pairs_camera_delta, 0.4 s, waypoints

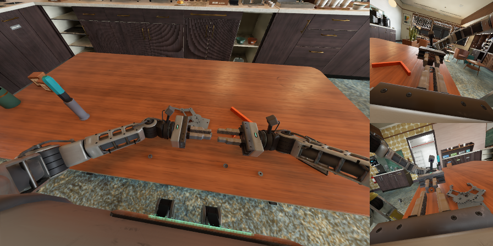R 126 43 431, -99 -11 8, 13 -78 61, 24. L 80 39 436, 99 11 -8, -13 78 -61, 11. Base. Head 8 52. Camera 1248, 0 -61 -79

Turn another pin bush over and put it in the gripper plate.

R: position x=-1 y=+1 z=+2 rotation rx=+0.0 ry=+0.4 rz=+0.2 | L: position x=+0 y=+0 z=+0 rotation rx=+0.0 ry=+0.0 rz=+0.1 grip=-11 | base forward=+0 left=+0 turn_left=+0.0 | head pan=+0.0 tilt=-0.1
